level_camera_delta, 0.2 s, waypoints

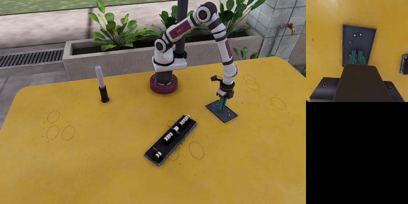R 347 838 851, 1 100 0, -84 1 -54, 6. Camera 860, -2 68 73, 100 2 0

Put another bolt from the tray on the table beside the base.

R489489483500498500499
